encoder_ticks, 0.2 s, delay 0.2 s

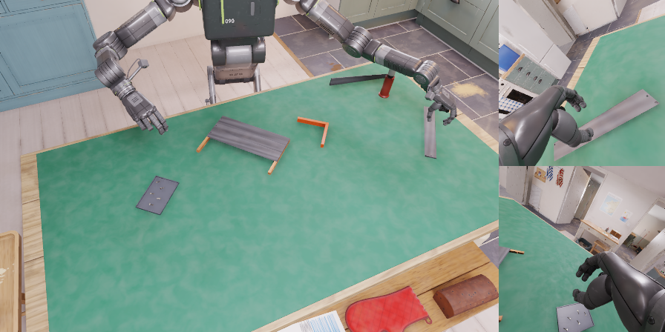R joints 44 59 -27 90 94 -58 -18, 545 -319 1004, 15 34 -93, 82 48 30, 23, tips 15 28 124, 24 66 125, 6 66 125, -10 40 66, -21 39 59. L joints 37 49 5 46 12 -61 36, 464 749 835, 2 4 -100, -42 -91 -4, 43, tips 15 -18 124, 24 -75 125, 6 -76 126, -10 -40 66, -21 -39 60. Torso joints 306. Base. Camera 1435 -156 1826, -64 9 -76, 14 99 1
2547,2721,1738,3069,3113,1386,1849,23,15,28,124,24,66,125,6,66,125,-10,40,66,-21,39,59,2468,2605,2104,2570,2190,1358,2458,43,15,-18,124,24,-75,125,6,-76,126,-10,-40,66,-21,-39,60,306,0,0,2048

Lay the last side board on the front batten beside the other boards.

2547,2721,1738,3069,3113,1386,1848,23,15,28,124,24,66,125,6,66,125,-10,40,66,-21,39,59,2495,2591,2090,2511,2176,1401,2455,43,15,-18,124,24,-76,125,6,-75,126,-10,-40,66,-21,-39,59,306,0,0,2048
